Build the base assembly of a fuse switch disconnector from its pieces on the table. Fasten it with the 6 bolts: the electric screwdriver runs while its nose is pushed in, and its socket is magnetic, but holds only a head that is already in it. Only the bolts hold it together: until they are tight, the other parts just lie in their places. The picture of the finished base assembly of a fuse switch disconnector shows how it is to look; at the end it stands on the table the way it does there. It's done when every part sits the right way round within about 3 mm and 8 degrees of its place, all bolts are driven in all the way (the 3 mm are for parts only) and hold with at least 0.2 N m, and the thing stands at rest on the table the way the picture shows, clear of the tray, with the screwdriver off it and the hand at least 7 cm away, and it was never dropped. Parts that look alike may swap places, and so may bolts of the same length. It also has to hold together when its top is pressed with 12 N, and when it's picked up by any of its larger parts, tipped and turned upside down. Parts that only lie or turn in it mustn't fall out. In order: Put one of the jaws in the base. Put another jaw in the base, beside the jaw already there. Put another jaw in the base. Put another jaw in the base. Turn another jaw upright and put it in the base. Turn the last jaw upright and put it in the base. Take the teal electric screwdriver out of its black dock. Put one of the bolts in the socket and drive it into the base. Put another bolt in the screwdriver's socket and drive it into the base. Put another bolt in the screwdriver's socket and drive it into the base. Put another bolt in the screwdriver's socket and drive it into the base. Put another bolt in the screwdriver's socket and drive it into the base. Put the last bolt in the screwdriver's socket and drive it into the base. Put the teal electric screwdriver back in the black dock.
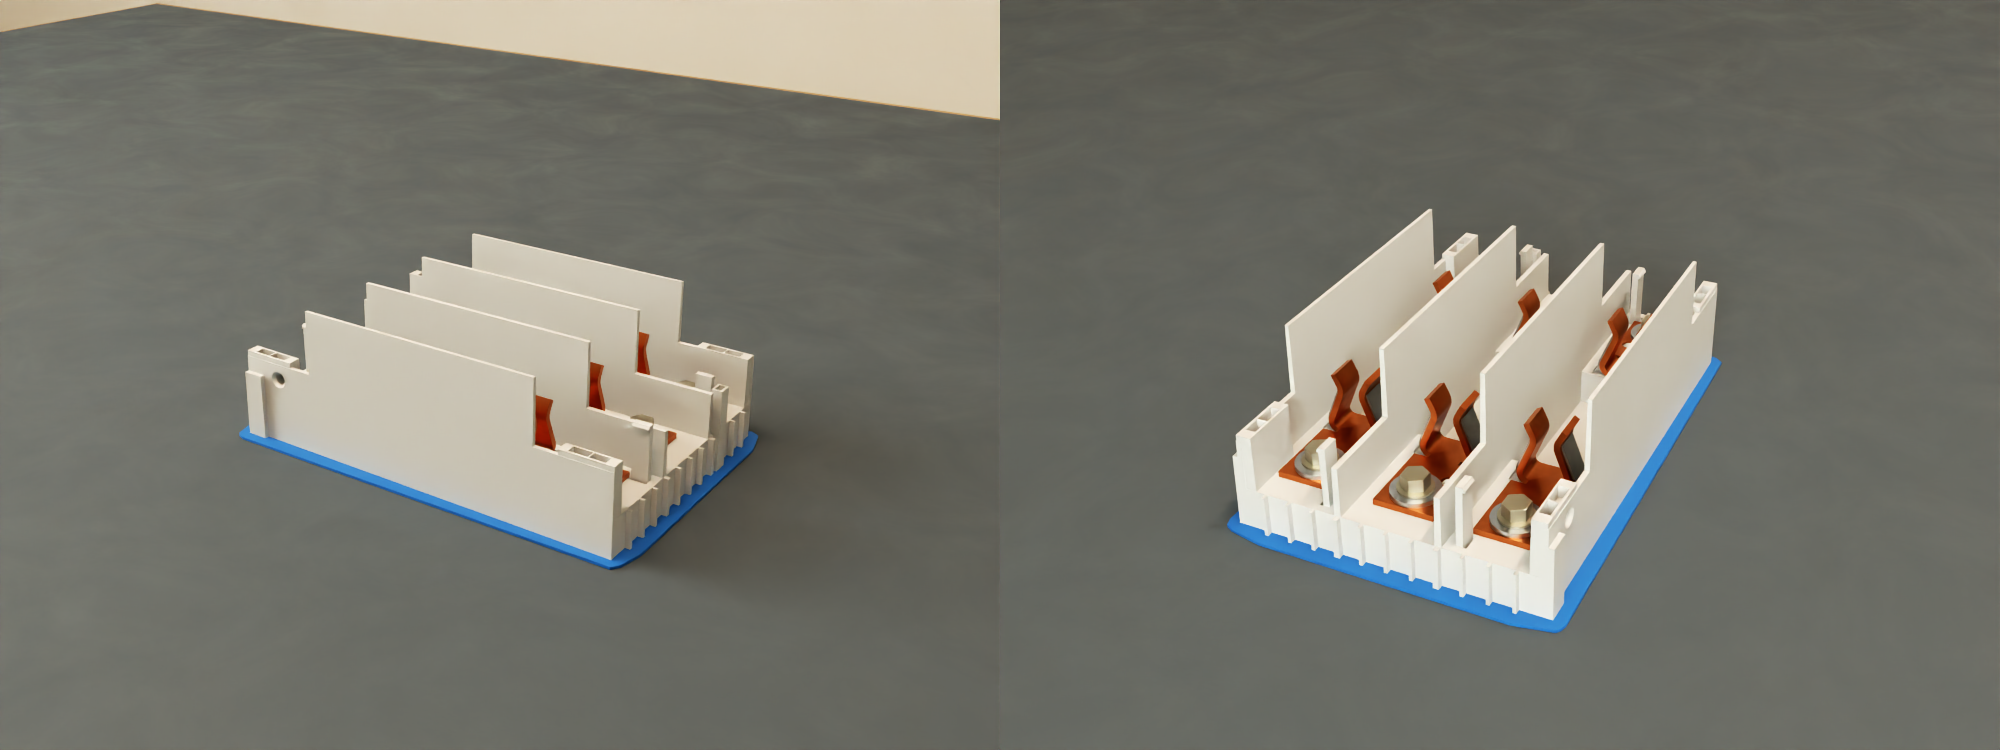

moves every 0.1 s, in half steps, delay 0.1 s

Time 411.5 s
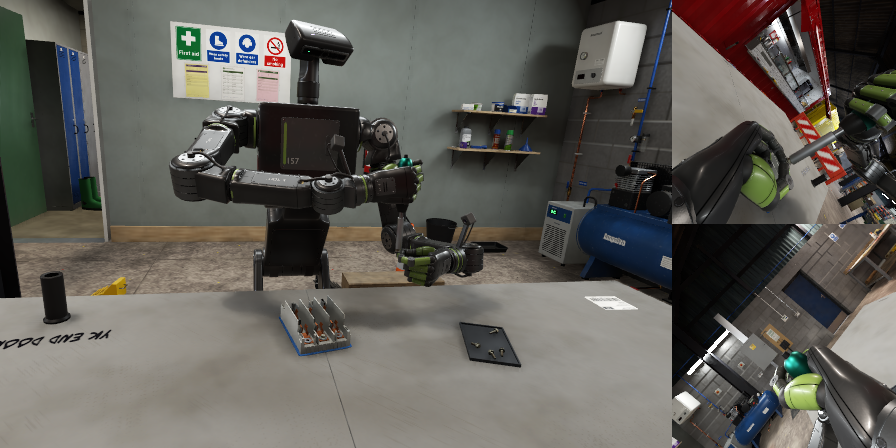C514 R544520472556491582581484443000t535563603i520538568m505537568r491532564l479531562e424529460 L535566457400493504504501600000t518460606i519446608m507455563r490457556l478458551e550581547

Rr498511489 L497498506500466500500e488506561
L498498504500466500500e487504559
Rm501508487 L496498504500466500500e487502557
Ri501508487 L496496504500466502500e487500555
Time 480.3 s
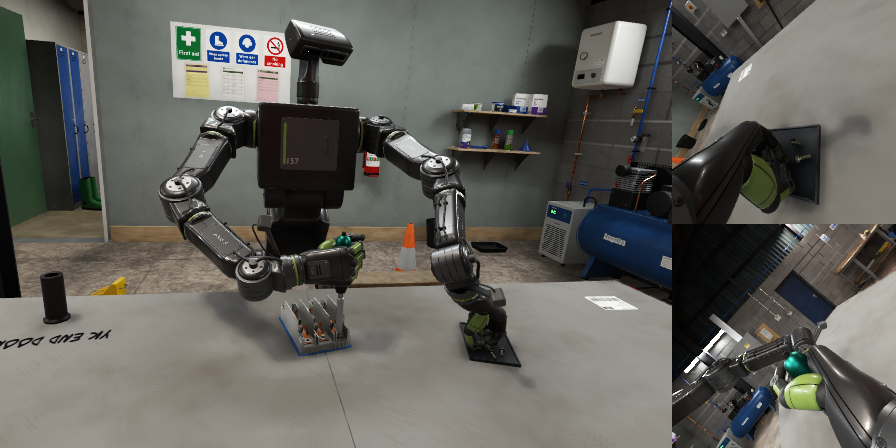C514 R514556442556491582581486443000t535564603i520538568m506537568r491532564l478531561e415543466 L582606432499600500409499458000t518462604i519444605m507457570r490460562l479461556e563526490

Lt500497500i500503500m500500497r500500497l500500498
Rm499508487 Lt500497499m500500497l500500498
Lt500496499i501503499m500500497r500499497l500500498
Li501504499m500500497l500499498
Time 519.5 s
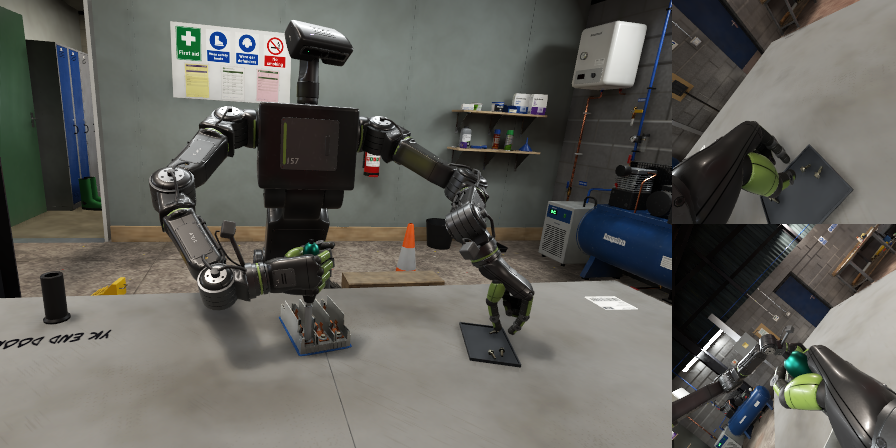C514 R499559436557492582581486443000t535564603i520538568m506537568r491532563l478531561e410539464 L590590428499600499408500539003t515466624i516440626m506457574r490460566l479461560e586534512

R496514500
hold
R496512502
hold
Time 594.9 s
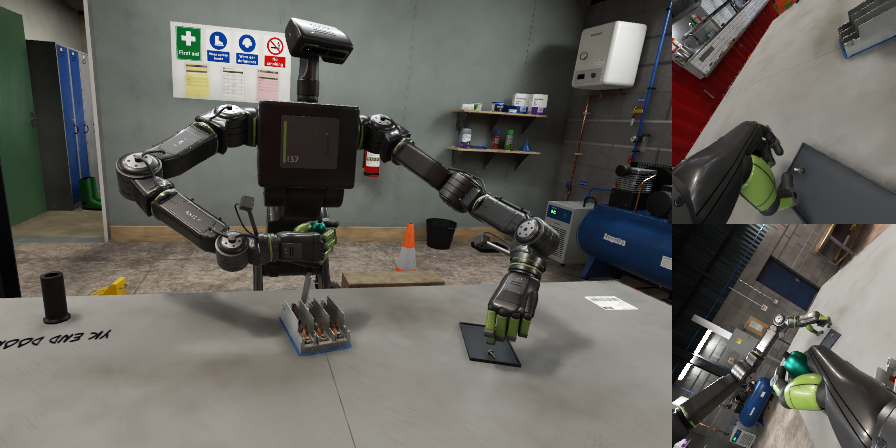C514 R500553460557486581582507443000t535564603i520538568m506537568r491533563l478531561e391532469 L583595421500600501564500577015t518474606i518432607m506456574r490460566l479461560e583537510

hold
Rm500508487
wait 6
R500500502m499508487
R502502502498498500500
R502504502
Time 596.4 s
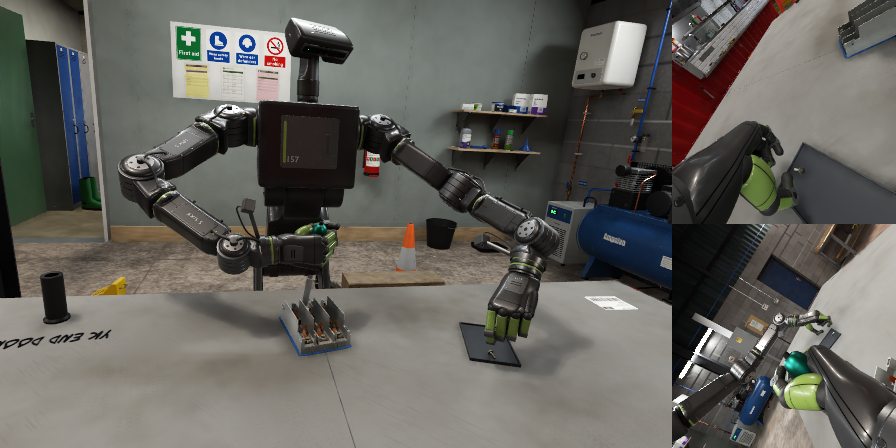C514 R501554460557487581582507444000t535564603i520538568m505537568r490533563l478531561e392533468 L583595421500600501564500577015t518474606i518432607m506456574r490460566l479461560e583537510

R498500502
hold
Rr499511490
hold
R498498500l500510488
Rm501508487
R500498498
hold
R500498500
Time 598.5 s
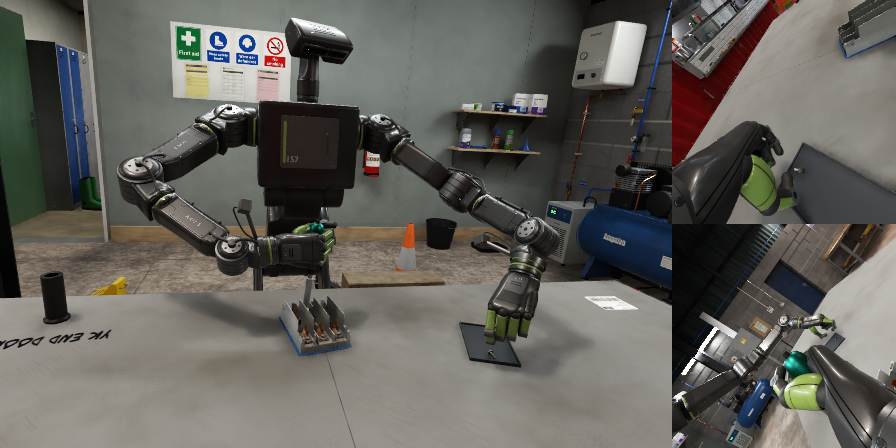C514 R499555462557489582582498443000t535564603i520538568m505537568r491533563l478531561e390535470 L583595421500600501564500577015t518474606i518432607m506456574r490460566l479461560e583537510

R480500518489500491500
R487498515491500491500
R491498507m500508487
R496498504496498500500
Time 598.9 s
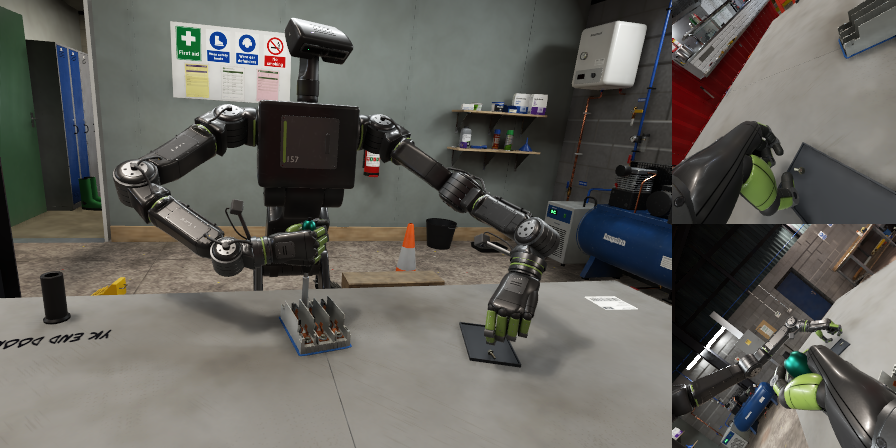C514 R495555465556491582581487443000t535564603i520538568m505537568r491533563l478531561e387537473 L583595421500600501564500577015t518474606i518432607m506456574r490460566l479461560e583537510

hold
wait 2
Rm501508487l500510487
R498504502
R498512502
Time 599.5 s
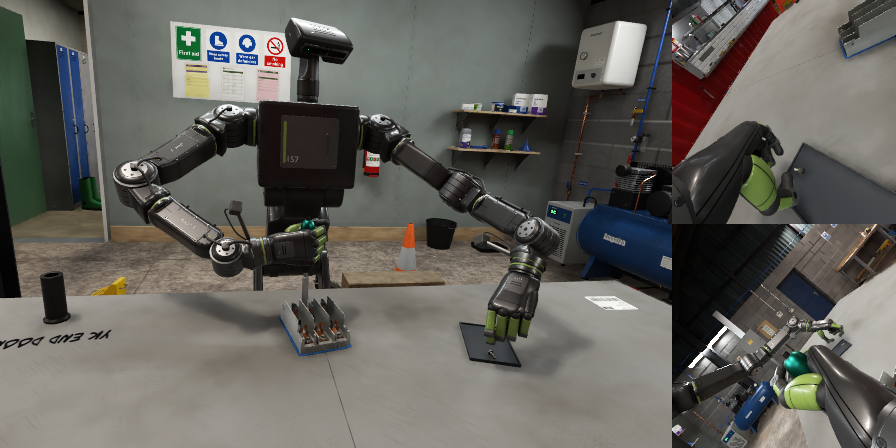C514 R495555466556491583581486444000t535564603i520538568m505537568r491533563l478531561e387537473 L583595421500600501564500577015t518474606i518432607m506456574r490460566l479461560e583537510

R498518502
R500518502
R500522500
hold
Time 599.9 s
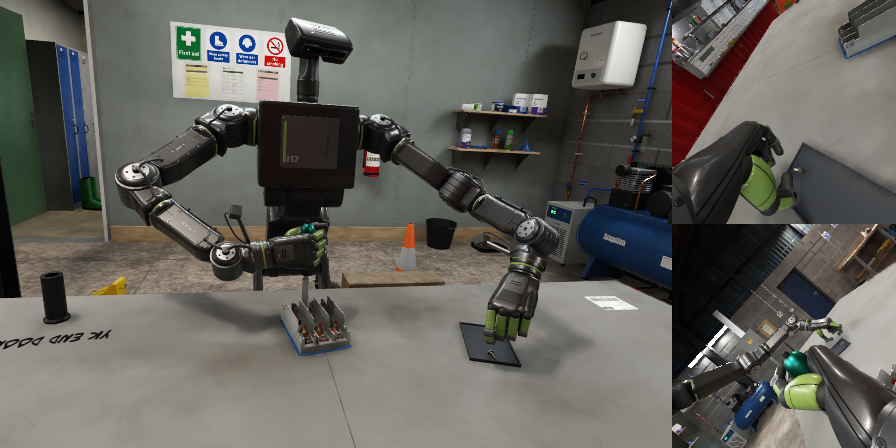C514 R495558466556492583582486444000t535564603i520538568m506537568r491533563l478531561e388539473 L583595421500600501564500577015t518474606i518432607m506456574r490460566l479461560e583537510

R496514498
Rm499508487
hold
R494510497
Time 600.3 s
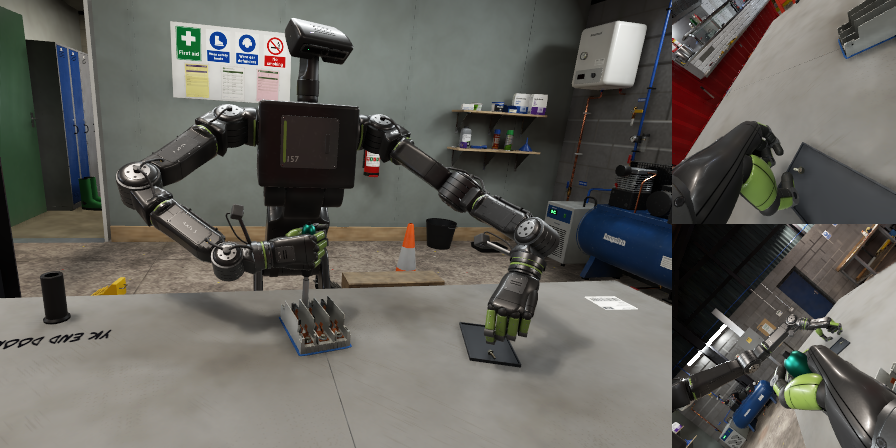C514 R495558466556493583582486444000t535564603i520538568m506537568r491533563l478531561e388539473 L583595421500600501564500577015t518474606i518432607m506456574r490460566l479461560e582537510

hold
R496510498
R496512498
hold
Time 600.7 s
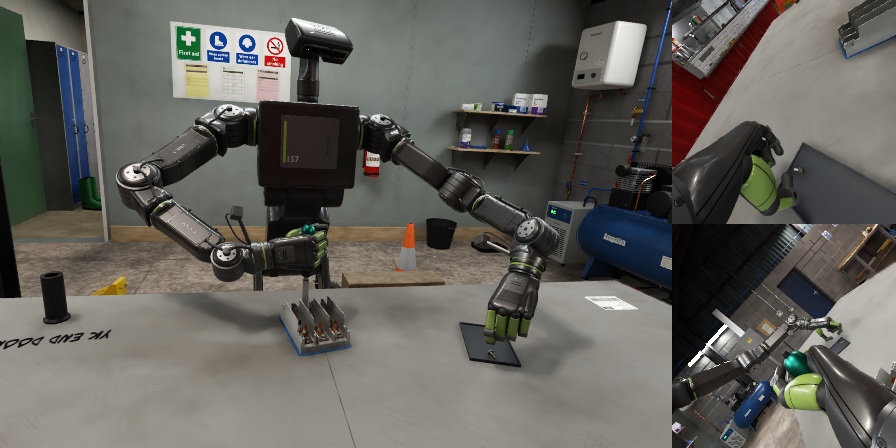C514 R495558466556492583582486444000t535564603i520538568m505537568r491533563l478531561e388539473 L583595421500600501564500577015t518474606i518432607m506456574r490460566l479461560e582537510

hold
hold
hold
R496512498l499510487
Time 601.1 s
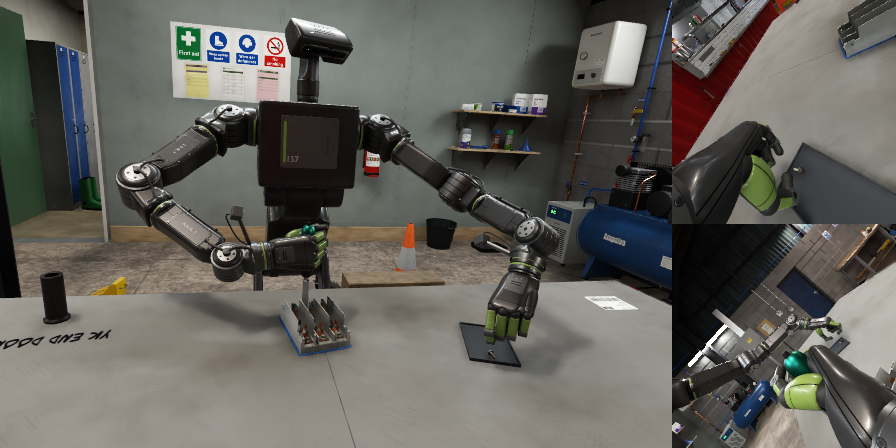C514 R495559466556493583582486444000t535564603i520538568m505537568r491533563l478531561e388539473 L583595421500600501564500577015t518474606i518432607m506456574r490460566l479461560e582537510

hold
hold
hold
Ri500509489
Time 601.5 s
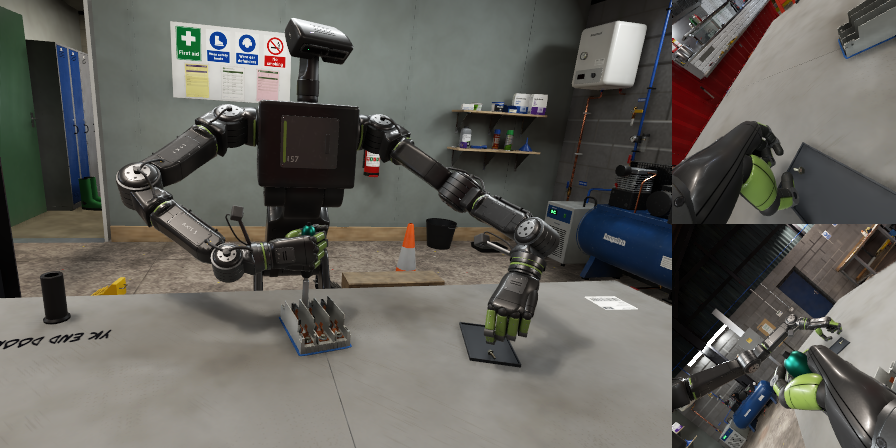C514 R495559466556493583582486444000t535564603i520538568m505537568r491533563l478531561e388539473 L583595421500600501564500577015t518474606i518432607m506456574r490460566l479461560e583537510

hold
R496512498
hold
hold
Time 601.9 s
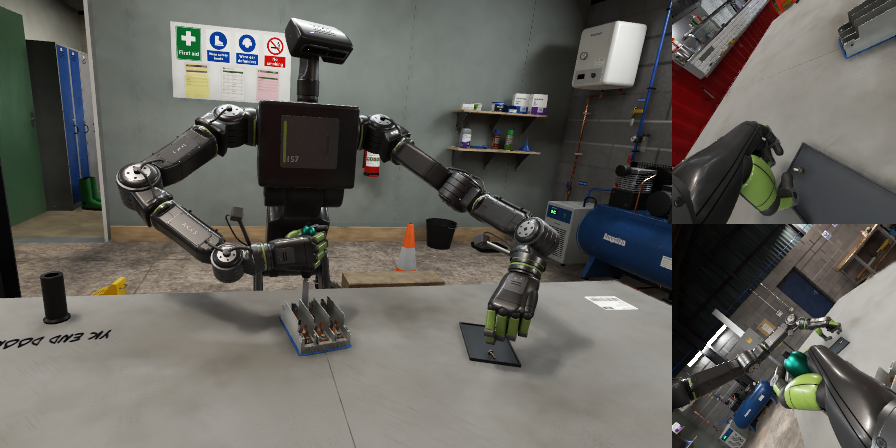C514 R495559466556492583582486444000t535564603i520538568m505537568r491533563l478531561e388539473 L583595421500600501564500577015t518474606i518432607m506456574r490460566l479461560e583537510

Ri501509489
hold
R496512498m500508487
hold
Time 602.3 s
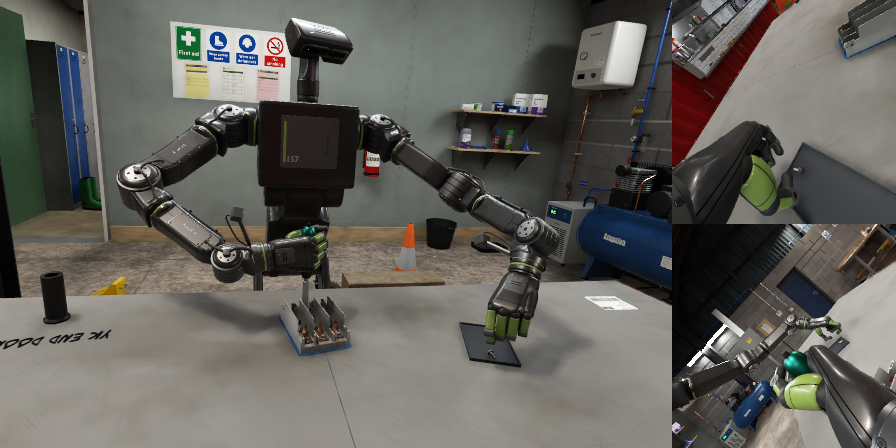C514 R495559466556493583582486444000t535564603i520538568m505537568r491533563l478531561e388539473 L583595421500600501564500577015t518474606i518432607m506456574r490460566l479461560e583537510

hold
hold
hold
hold
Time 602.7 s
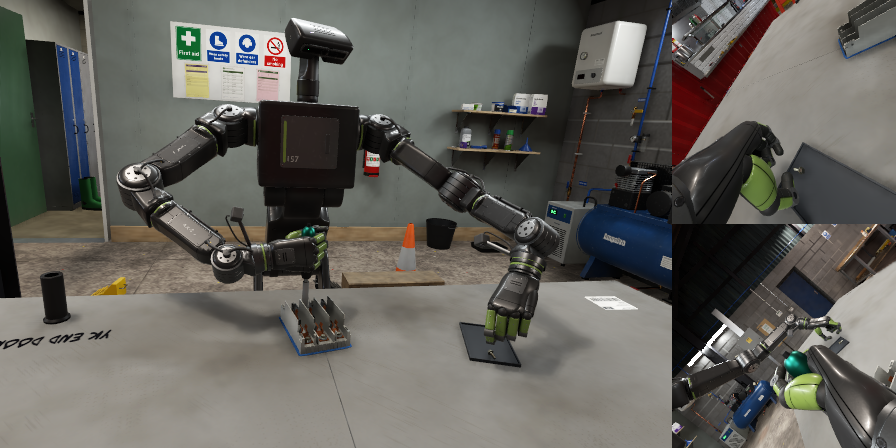C514 R495559466556493583582486444000t535564603i520538568m505537568r491533563l478531561e389539473 L583595421500600501564500577015t518474606i518432607m506456574r490460566l479461560e583537510

R496510498m500508487r499511491l500510487
hold
Re501520508
Ri501509490
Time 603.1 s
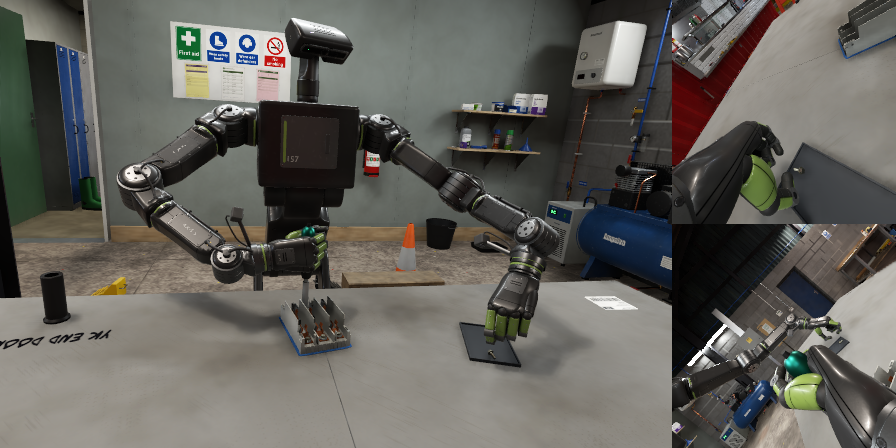C514 R495559466556493583582486444000t535564603i520538568m506537568r491533563l478531561e389539473 L583595421500600501564500577015t518474606i518432607m506456574r490460566l479461560e583537510

hold
hold
Rr498511491
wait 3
R496508498
R496504498m500508487
R496498498
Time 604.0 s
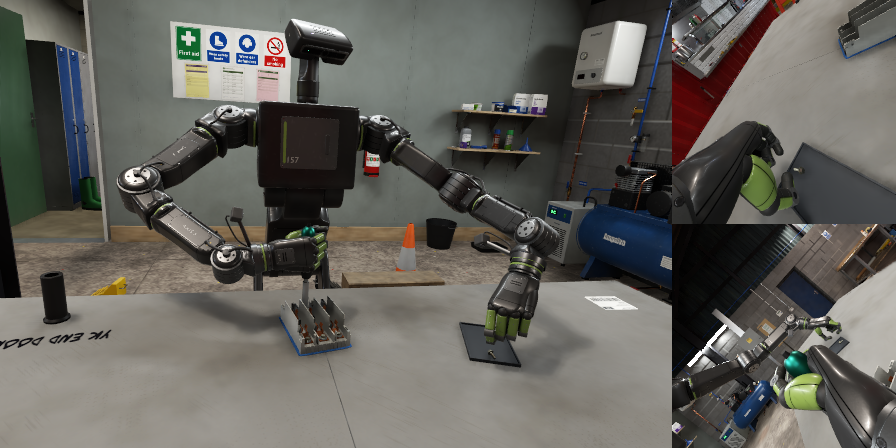C514 R495559466556492583582486444000t535564603i520538568m506537568r491533563l478531561e388541474 L583595421500600501564500577015t518474606i518432607m506456574r490460566l479461560e583537510

R496492500
R496486500
R498482500
R498478500r499511490
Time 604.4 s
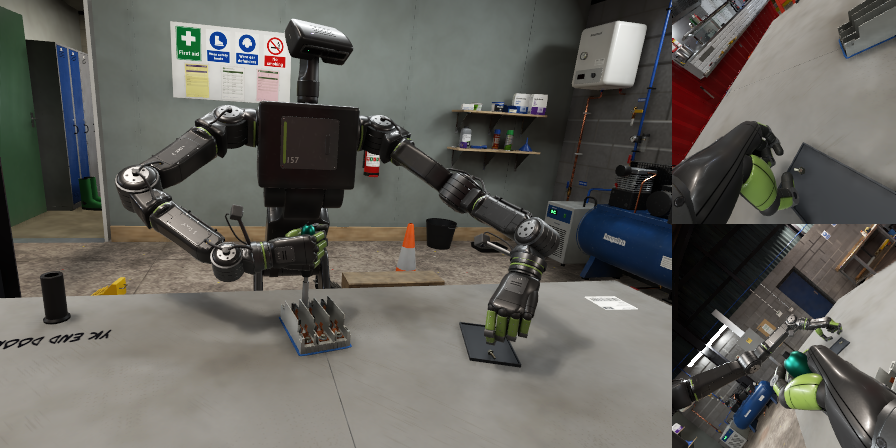C514 R495558466556492583582487444000t535564603i520538568m506537568r491533563l478531561e388540474 L583595421500600501564500577015t518474606i518432607m506456574r490460566l479461560e583538510

R498482502
R498492504
hold
hold
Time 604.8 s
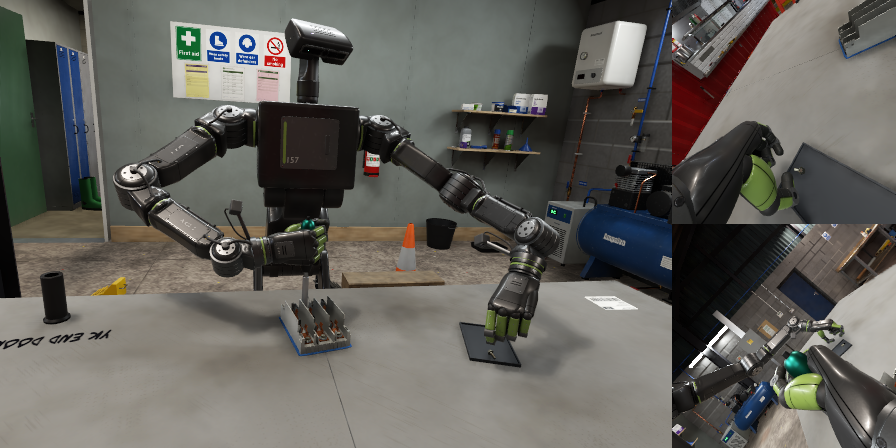C514 R495555466556492583581486444000t535564603i520538568m506537568r491533563l478531561e387539474 L583595421500600501564500577015t518474606i518432607m506456574r490460566l479461560e583538511

hold
hold
hold
Rl499510488
hold
Rm500508488
hold
hold
Ri500509490
Rl500510487
hold
hold
hold
hold
hold
Ri501509490
hold
Rm500508487
hold
hold
hold
hold
hold
Ri501509489
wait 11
Ri502509489
hold
hold
hold
hold
hold
Ri501509489l499510486
hold
hold
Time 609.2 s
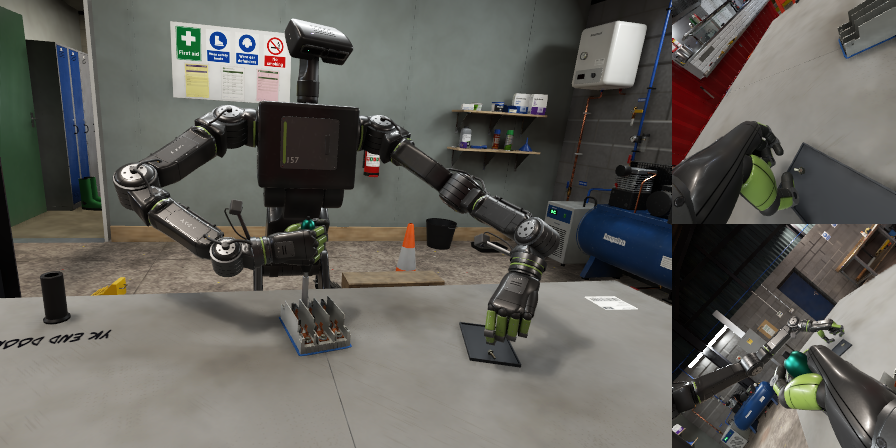C514 R495555466556492583581486444000t535564603i520538568m505537568r491533563l478531561e387539474 L583595421500600501564500577015t518474606i518432607m506456574r490460566l479461560e583538510

Ri500509490
hold
hold
hold
hold
hold
Rl500510487
Rm499507486
hold
hold
hold
Rm500508487
hold
hold
Ri501509490
hold
hold
hold
Rm501508487
hold
hold
hold
hold
hold
Rm500508487
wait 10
Rm499508488
Ri502509489
hold
hold
hold
hold
Ri501509490m500508487
hold
hold
hold
Ri500509490
hold
hold
hold
hold
Rm501508487
hold
hold
hold
hold
hold
Rm500508487
hold
hold
Ri501509489
hold
L498502502
L498510504500504500500
L498520504500506500500
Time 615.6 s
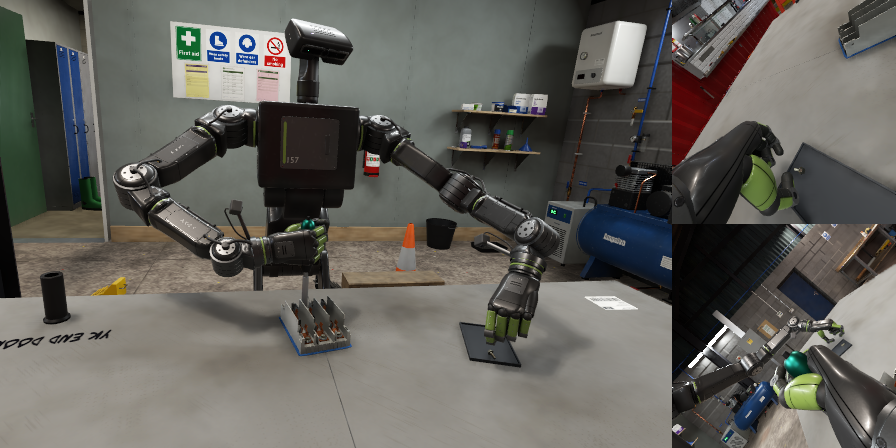C514 R495555466556492583581486444000t535564603i520538568m506537568r491533563l478531561e387539474 L582596421500600501564500577015t518474606i518432607m506456574r490460566l479461560e582538510

L498530502500510500500
Rm499508487 L498532500500508500500
L498526502498506500500
L500518504
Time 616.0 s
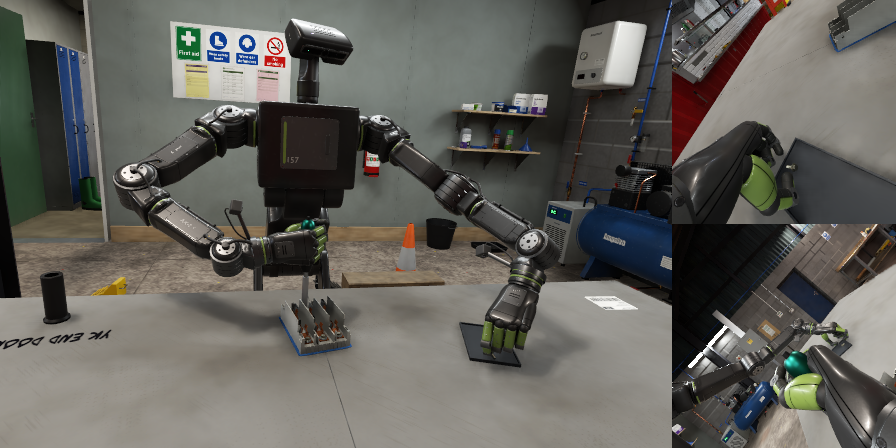C514 R495555466556492583581486444000t535564603i520538568m505537568r491533563l478531561e387539474 L582602421499600501568500573015t518474606i518432607m506456574r490460566l479461560e578538506

L497510506
Rm500508487 L498504504
hold
Li499499501
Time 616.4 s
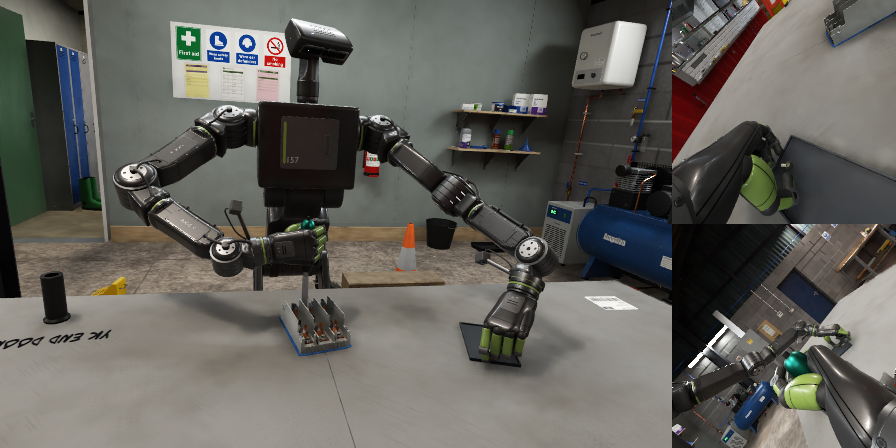C514 R495555466556492583581486444000t535564603i520538568m505537568r491533563l478531561e387539474 L582605421500600500569500572015t518474606i518433607m506456574r490460566l479461560e577539505

L500500504
hold
hold
Li499499502
hold
hold
Rm501508487 Li499498502
Rl500510488
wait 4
Rm500508487 Lt499499500i499499501
Lt500495500i501504500
Rl500510487 Li501505500
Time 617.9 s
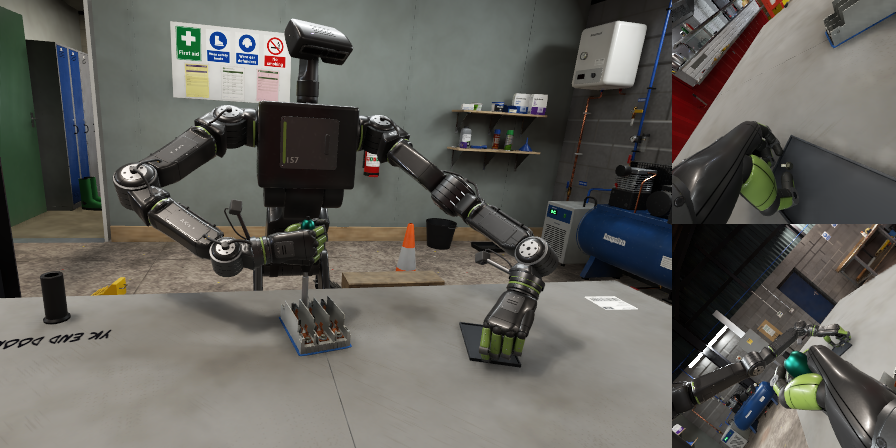C514 R495555466556492583581486444000t535564603i520538568m506537568r491533563l478531561e387539474 L582605421499600500569501572015t517474606i517433608m506456574r490460566l479461560e577539505

Ri502509490
L500500504t500498500i500504500
Li500504501
Ri501509490 Lt500502500i500500501
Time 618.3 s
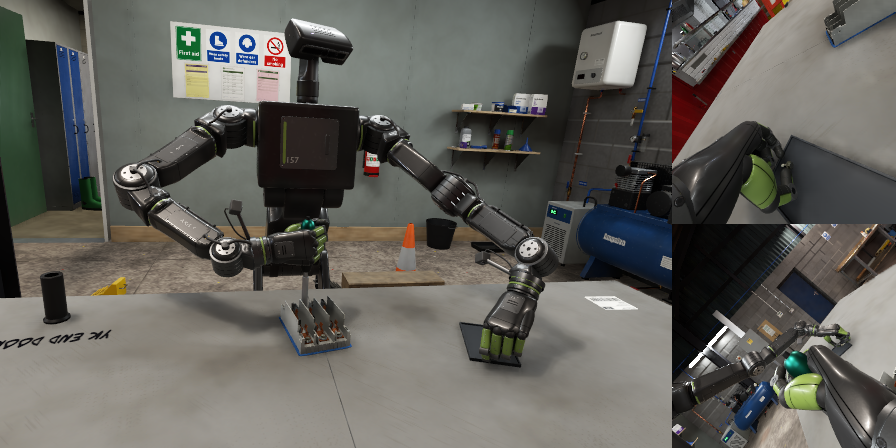C514 R495555466556492583581486444000t535564603i521538568m506537568r491533563l478531561e387539474 L582605421500600500569500572007t518469606i518439607m506456574r490460566l479461560e577539505

Lt500499499i500502499m500500499r500500499l500500499
Lt500497499i500503499m500500497r500500497l501500497
Rm499508487
Lt500497499m500500497r500500497l501500497
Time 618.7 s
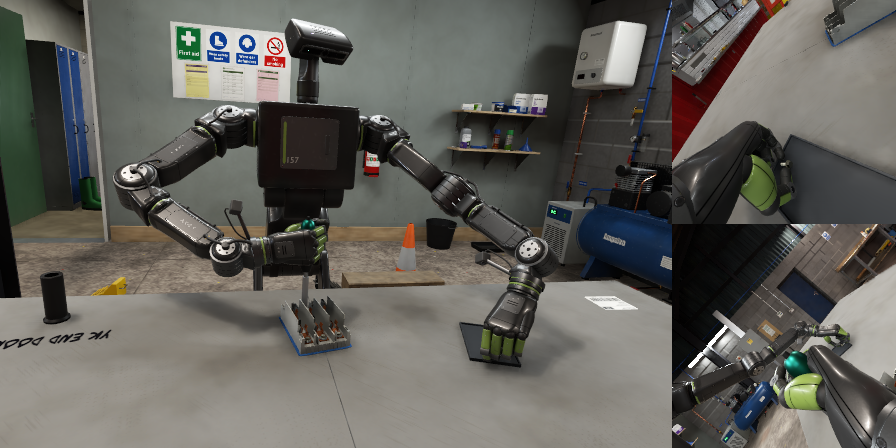C514 R495555466556492583581486444000t535564603i520538568m506537568r491533563l478531561e387539474 L582605421500600500569500572004t517468605i518441606m506456572r490460564l479461558e577539505

Lt500497500i500502500m500500497r500500497l500500497
Ri500509490 Lt500498500i500502500m500500497
Lt500498500i500502500m500500497r500500497l500500498
Lt500498500i500502500m500500497l500499498
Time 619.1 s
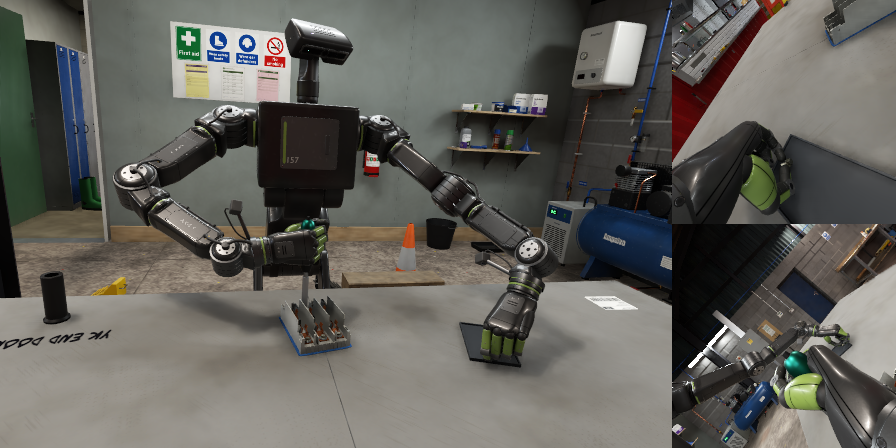C514 R495555466556492583581486444000t535564603i520538568m505537568r491533563l478531561e387539474 L582605421500600500569500572000t518465605i519444606m507456568r490460561l479461555e577539505

Rm500508487 Li500502500m500500497r500499498
Rl499510487 Lt500498499i500502499m500499498l500499499
Lt500498499i500502499r500499499l500499499
Li500502500r500499499l500499499
